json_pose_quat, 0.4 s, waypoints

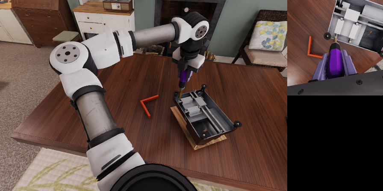R 730 -74 310, 13 -7 -99, -52 -86 0, 29. Base. Head 11 48. Camera 247 15 694, 66 13 -74, 19 -98 0
{"arm": {"position": [0.730, -0.074, 0.310], "rotation": [0.018, 0.961, -0.267, 0.073], "gripper": 0.029}, "base": [0.000, 0.000, 0.000], "head": [0.189, 0.839]}

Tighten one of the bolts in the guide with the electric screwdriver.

{"arm": {"position": [0.727, -0.076, 0.291], "rotation": [0.023, 0.960, -0.270, 0.076], "gripper": 0.017}}
